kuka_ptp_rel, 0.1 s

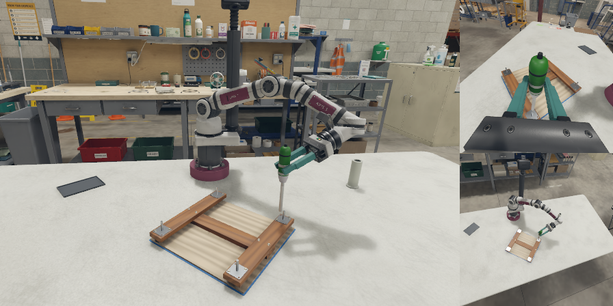R joints -46 63 52 -103 136 -102, 424 177 969, 18 -89 -42, -98 -20 0, 31. Camera 1093 -66 1278, -92 13 -36, 13 99 2

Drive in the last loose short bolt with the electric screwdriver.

PTP_REL {A1 -0.97, A2 -0.66, A3 0.55, A4 -0.07, A5 -1.03, A6 0.07}
GRIP(0.2)
